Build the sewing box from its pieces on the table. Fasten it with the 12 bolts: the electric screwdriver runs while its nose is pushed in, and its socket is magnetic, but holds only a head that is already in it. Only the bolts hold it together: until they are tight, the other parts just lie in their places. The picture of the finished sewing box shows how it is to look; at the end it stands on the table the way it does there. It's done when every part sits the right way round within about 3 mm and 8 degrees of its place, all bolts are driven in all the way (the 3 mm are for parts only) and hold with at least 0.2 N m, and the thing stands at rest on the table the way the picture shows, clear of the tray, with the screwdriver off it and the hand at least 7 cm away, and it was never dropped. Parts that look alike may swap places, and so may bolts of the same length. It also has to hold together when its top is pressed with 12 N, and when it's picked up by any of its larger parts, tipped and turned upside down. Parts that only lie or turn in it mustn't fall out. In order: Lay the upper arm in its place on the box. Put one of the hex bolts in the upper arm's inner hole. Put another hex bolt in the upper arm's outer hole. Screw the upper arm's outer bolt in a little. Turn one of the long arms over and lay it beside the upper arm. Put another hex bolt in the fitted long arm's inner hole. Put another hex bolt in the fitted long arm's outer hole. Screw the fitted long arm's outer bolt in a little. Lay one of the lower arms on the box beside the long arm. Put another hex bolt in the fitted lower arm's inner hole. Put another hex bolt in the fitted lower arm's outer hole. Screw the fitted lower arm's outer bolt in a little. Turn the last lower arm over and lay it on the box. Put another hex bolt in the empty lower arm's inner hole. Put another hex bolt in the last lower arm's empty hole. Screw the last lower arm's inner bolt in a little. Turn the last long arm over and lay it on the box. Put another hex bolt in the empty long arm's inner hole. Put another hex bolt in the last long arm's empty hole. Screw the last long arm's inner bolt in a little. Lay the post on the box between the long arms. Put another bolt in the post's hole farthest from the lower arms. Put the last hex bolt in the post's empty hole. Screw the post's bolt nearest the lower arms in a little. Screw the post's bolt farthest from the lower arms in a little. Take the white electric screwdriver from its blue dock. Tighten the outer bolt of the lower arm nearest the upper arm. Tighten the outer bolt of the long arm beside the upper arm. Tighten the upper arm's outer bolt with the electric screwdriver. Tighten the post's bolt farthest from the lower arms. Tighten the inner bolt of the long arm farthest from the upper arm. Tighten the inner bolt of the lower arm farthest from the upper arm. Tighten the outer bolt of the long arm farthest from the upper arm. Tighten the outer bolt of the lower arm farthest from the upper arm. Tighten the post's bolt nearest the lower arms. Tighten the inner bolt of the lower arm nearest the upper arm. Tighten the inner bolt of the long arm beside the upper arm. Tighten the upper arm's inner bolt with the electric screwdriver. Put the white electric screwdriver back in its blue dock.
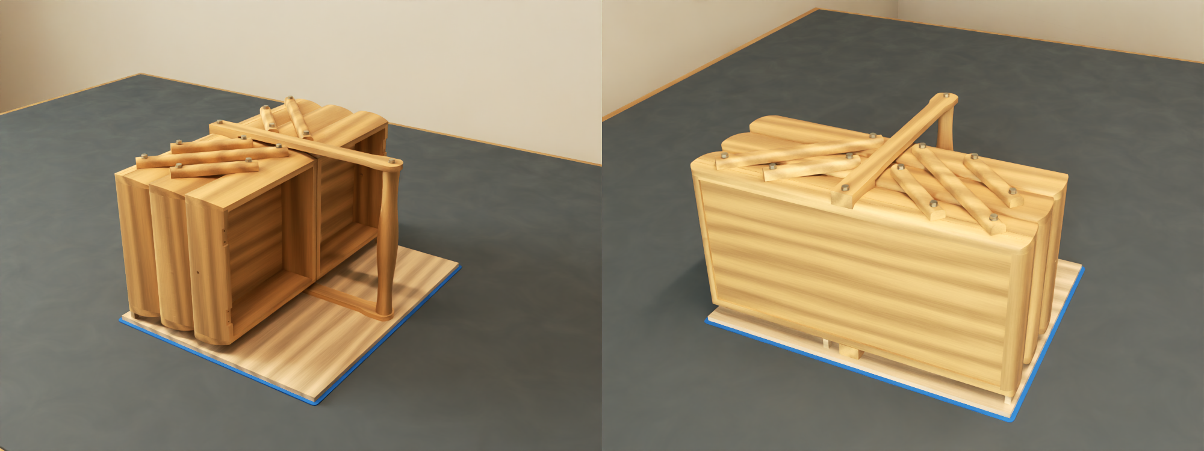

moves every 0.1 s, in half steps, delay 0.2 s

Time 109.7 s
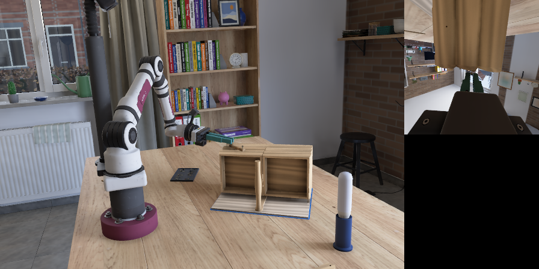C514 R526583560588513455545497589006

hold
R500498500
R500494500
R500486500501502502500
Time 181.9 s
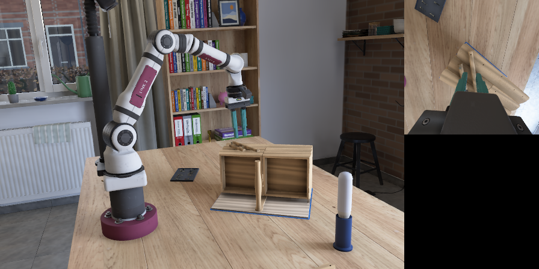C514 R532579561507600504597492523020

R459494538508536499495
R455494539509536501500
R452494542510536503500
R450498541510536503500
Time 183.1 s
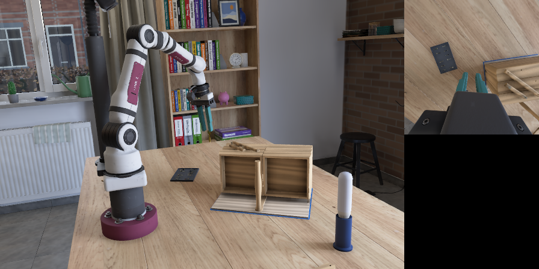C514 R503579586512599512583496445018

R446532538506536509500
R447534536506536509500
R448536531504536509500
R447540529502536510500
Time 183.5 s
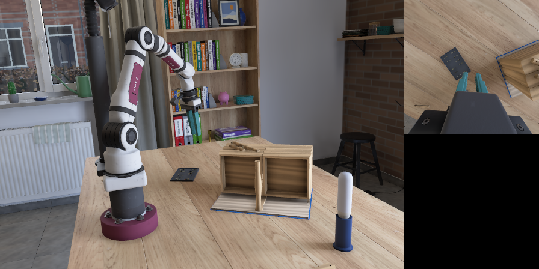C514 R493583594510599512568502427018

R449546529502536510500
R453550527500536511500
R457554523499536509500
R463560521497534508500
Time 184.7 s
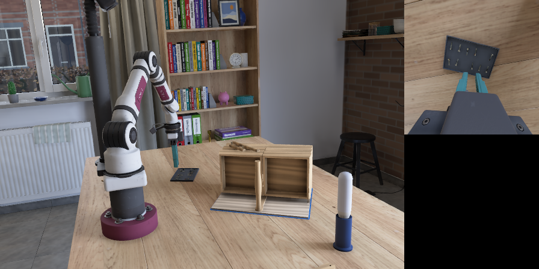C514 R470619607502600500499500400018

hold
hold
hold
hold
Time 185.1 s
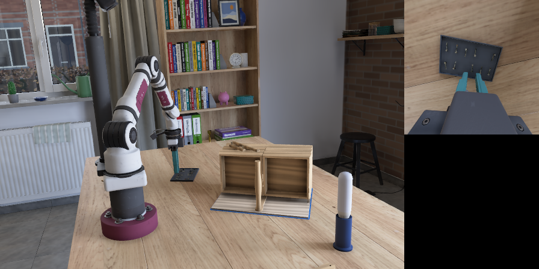C514 R470626607502600499493499400018

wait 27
R500504500498500501492
R501512502
R501520502500502500500
R501518502
R501512502
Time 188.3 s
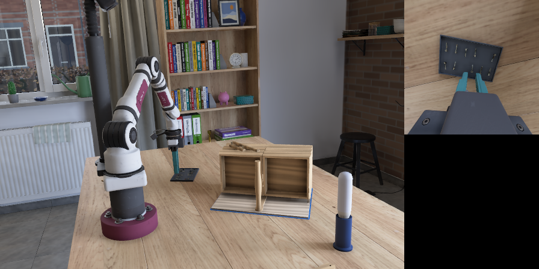C514 R470627607501600499493499400017

R501508502
R500506500
hold
hold
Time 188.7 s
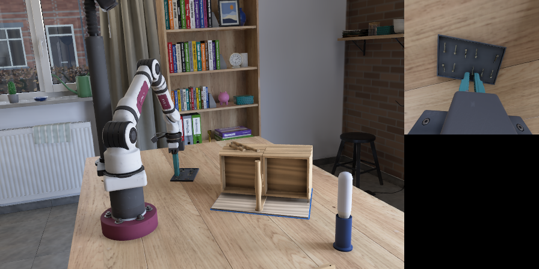C514 R470630608501600499493499400010

R500500500500500500490
hold
hold
hold
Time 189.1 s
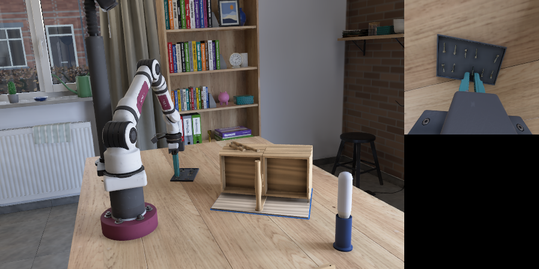C514 R470630607501600499493499400006

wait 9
R500482500
R499458498503502501500
R503432497503504503500
R509412496503506507500
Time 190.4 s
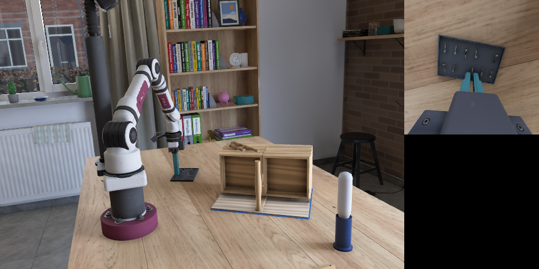C514 R470627607501600499493499400006

R523402493503510512500
R537404485502516516500
R551412478500522522500
R561422470499524524500
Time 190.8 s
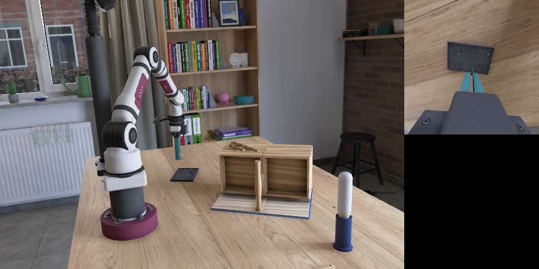C514 R473609606495600503486502401006

R569432469501526525500
R572442470504526526500
R572450470504526526500
R571456468504526526500
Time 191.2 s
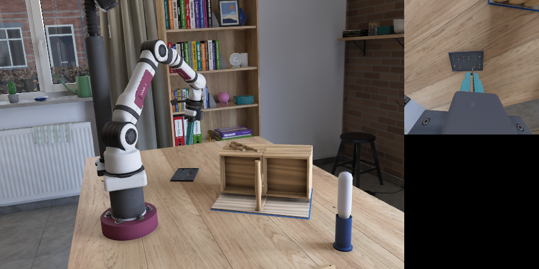C514 R487593600478597507468500405006

R572462465508524527500
R572468463511524528500
R571474462513524527500
R570480460515524526500
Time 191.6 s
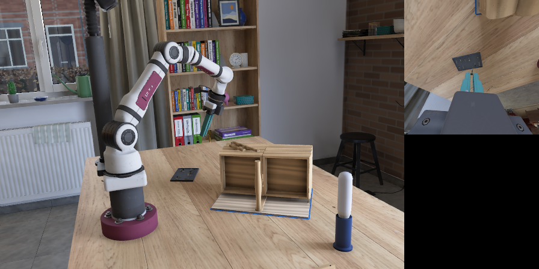C514 R501584593462591518452497412006

R569482458517524526500
R569484456518522523500
R566484455520522522500
R564482456522522524500
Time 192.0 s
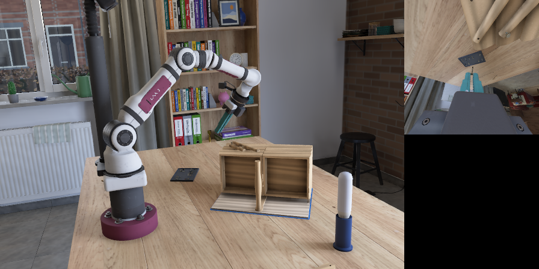C514 R516579584450579535438495422006

R563486454523520521500
R563490452525520520500
R560492451525520520500
R556490450527520520500
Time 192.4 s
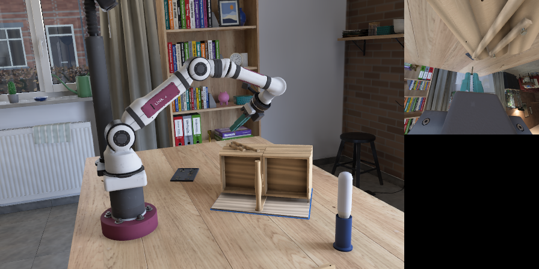C514 R530576575445563555428496431006

R554492451530520516500
R552496452531518514500
R554498451531518514500
R555500453530518512500
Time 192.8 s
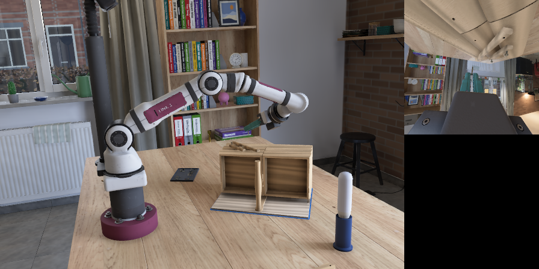C514 R542574564447542574419499442006

R546504458530514510500
R534508467525512509500
R524510478517508506500
R515512488510504503500
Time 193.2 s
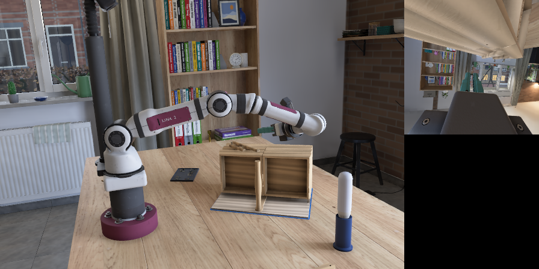C514 R551574555453523585413504450006

R505510496
hold
hold
hold
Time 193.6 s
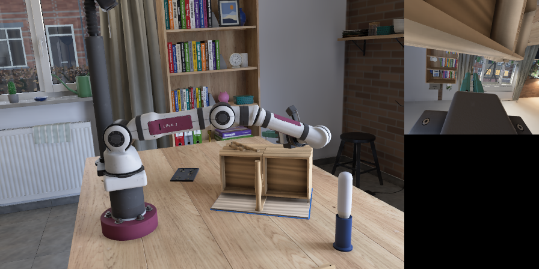C514 R554576552455514588411505454006

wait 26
R493502492
R478506483
R469506476501500502500
R466504474
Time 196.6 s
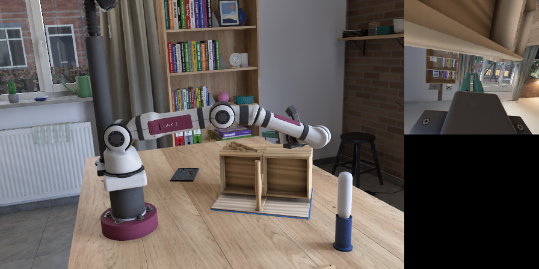C514 R554576552455514588411505454006

R472502477
R480502482
R486506486
R490512491
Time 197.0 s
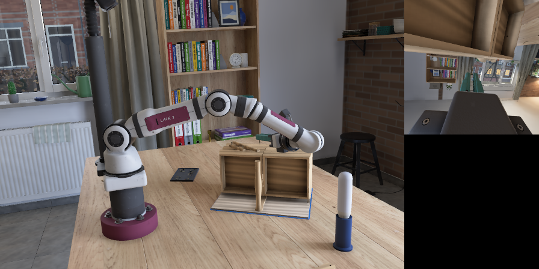C514 R548577547456513589411505455006

R493512494
R496510495
R496508495
R499506496
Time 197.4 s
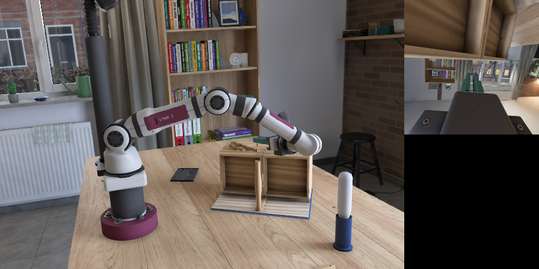C514 R545579544455514588411504454006

R499504498
R499504498
R500506500
R500506500
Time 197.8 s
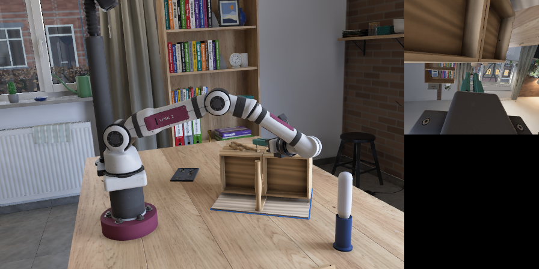C514 R545580544455514588411504454006

hold
R500504500499500498500
hold
hold
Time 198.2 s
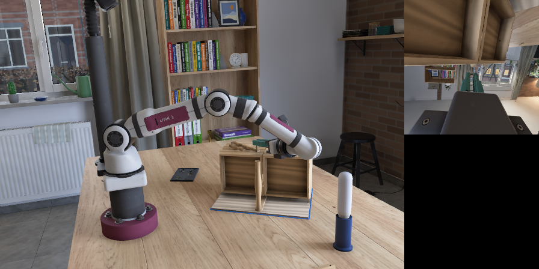C514 R545581544455513588411505454006

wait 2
R500502500
R500500500
R502500499
hold
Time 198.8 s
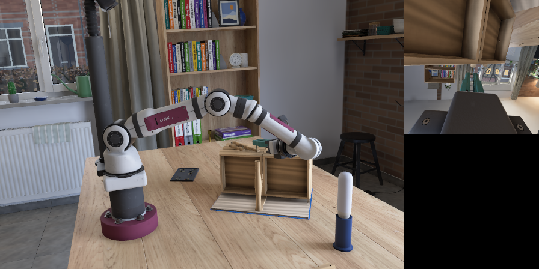C514 R545581544455513588411505454006

hold
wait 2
R498500501
R496502501
hold
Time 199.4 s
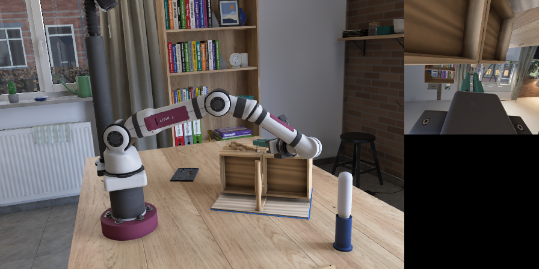C514 R545581544455514588411505454006

R498502501
R497500499
hold
R501500497
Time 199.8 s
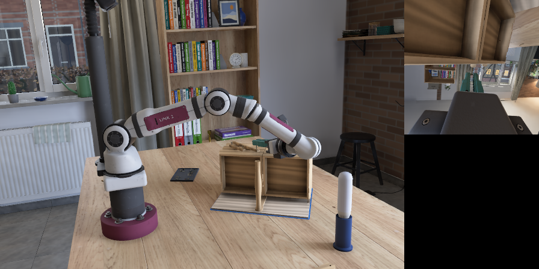C514 R545581544455514588411505454006

hold
R504500499
R503502501
R499504503
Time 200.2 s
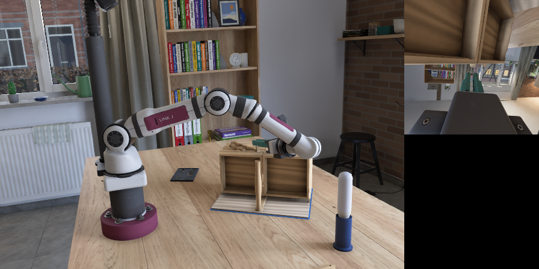C514 R545581543455514588411505454006

hold
hold
R500500500
hold
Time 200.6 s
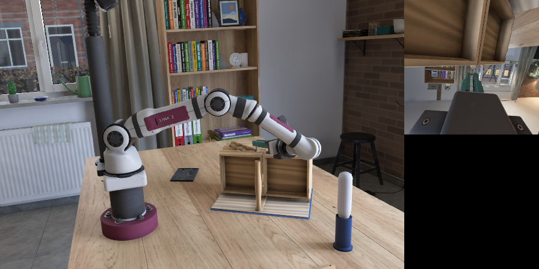C514 R545581544455514588411505454006

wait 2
R500502500
R502506499
R500506500
R500506500
R500506500
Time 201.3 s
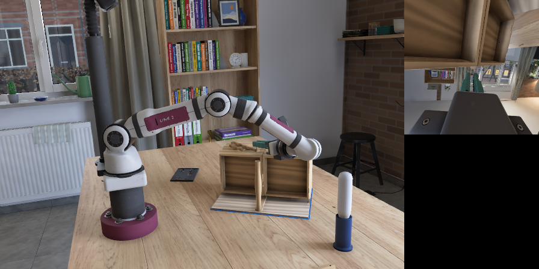C514 R545582544455514588411505454006

R499506498
R498504501
hold
R500502500
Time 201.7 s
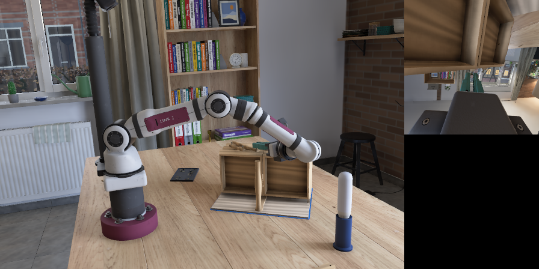C514 R545583543455514588411505454006

R503502497
R500502496
R499500498
hold
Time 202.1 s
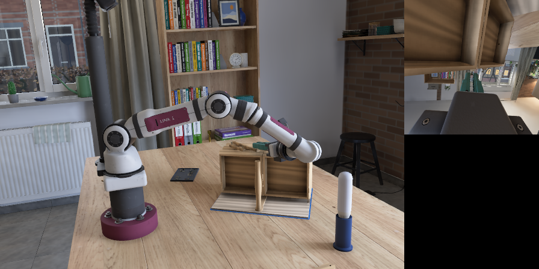C514 R545583543455514588411505454006

R503500501
hold
R500502500
hold
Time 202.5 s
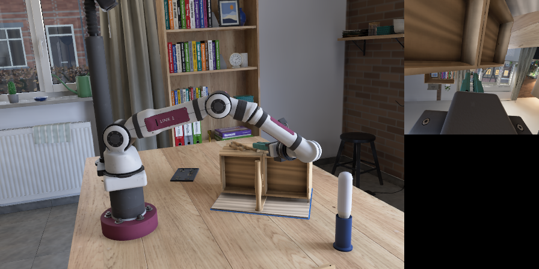C514 R545583543455514588411505454006

R500504500
hold
hold
hold
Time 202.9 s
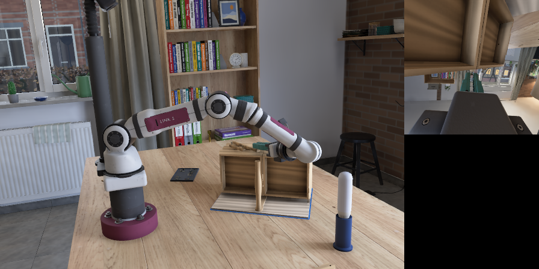C514 R545583543455514588411505454006

hold
hold
hold
hold
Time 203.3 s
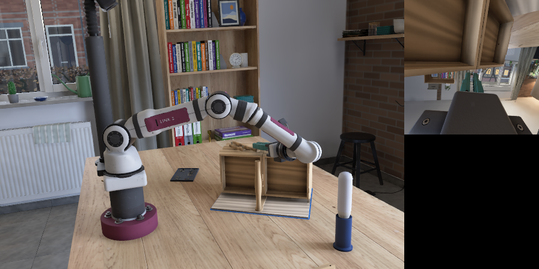C514 R545583543455513588411505454006

hold
hold
hold
hold
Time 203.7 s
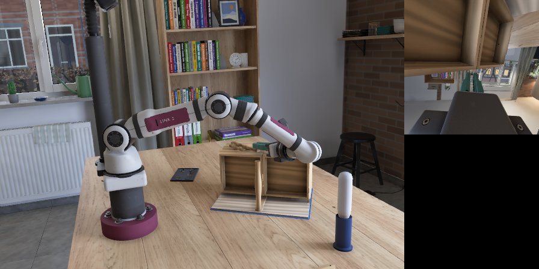C514 R545583543455513588411505454006

hold
hold
hold
hold
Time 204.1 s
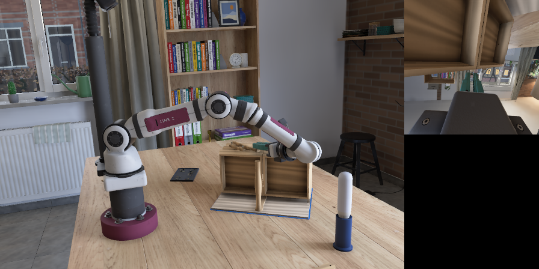C514 R545583543455513588411505454006

hold
hold
hold
hold
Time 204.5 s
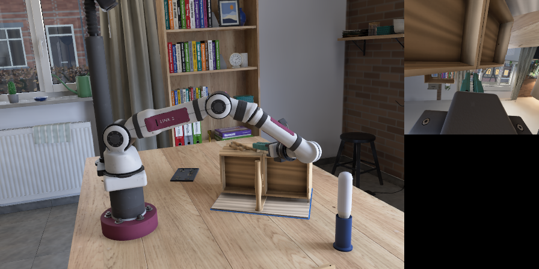C514 R545583543455513588411505454006

hold
hold
hold
hold
hold
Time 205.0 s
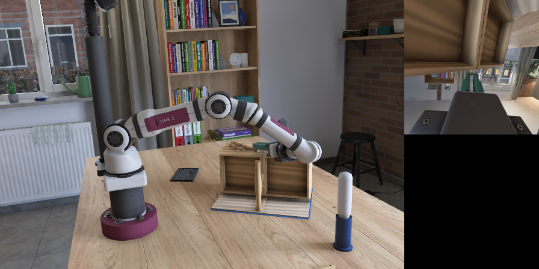C514 R545583543455513588411505454006

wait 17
R500504500500500500515
R502502499500500500506
R502500499
hold
hold
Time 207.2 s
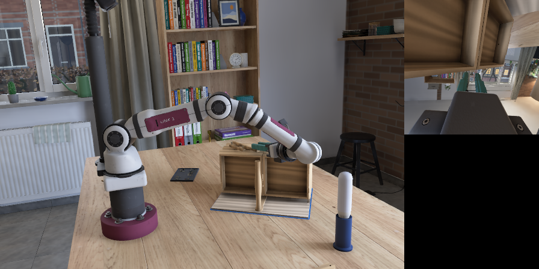C514 R545584543455513588411505454016

R500498500
R501494502
R499486503497500499500
R497476503494498496500
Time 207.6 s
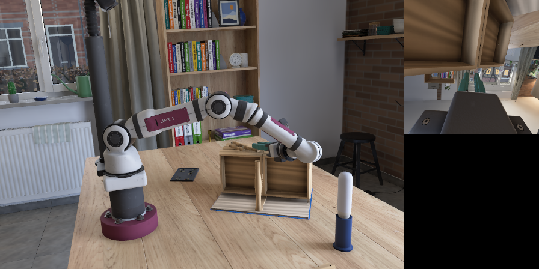C514 R545583543455513588411505454012

R493474509486494491500
R486478518480488486500
R477484528474484484500
R473488534472482483506
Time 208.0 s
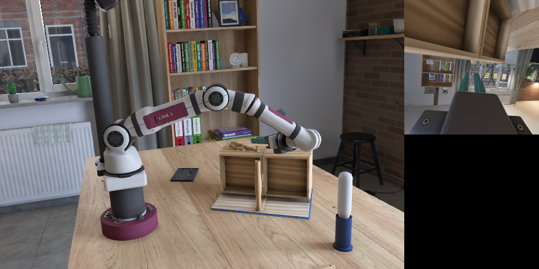C514 R544579545454522586413506451012

R468492538471482481500
R464494540472482483500
R463498542472482483500
R463500542473482480500
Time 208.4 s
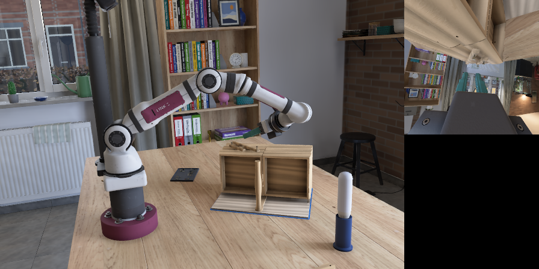C514 R539576551448542575420506441018

R460500546475480480500
R456502547475480480500
R452504549475480480500
R452506549476480477500
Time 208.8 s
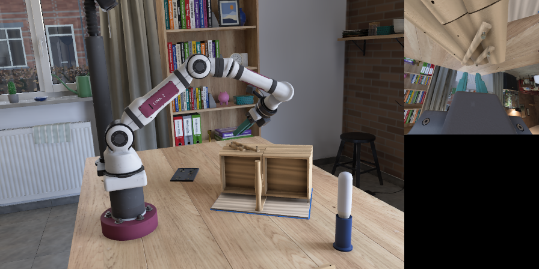C514 R531576561446562557429503430018

R452510549480480476500
R451512551482480475500
R448514553482480475500
R445516556483480474500
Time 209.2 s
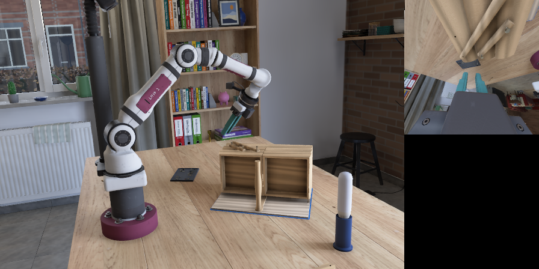C514 R520578571451579537441501420018

R442522555486478475500
R440526556488478475500
R436532557489478472500
R435536558491476471500
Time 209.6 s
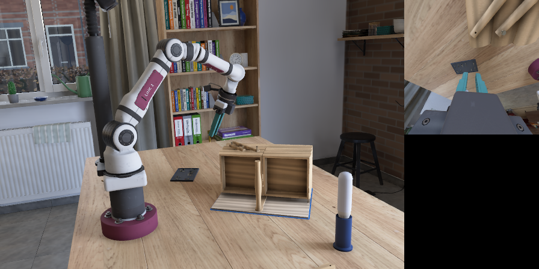C514 R507583584465592517456500410018

R436544555494476472500
R439552552496478474500
R440564545498480477500
R443574542498482479500
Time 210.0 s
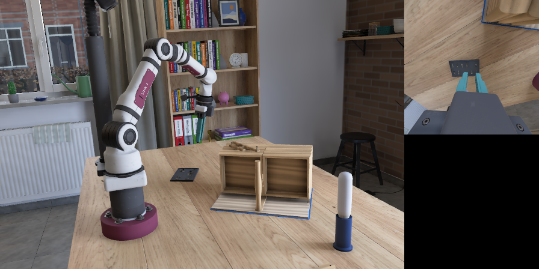C514 R494591596483598506472501404018

R456584535498484484500
R468592528497488486500
R479590517496492491500
R488582507496496495500
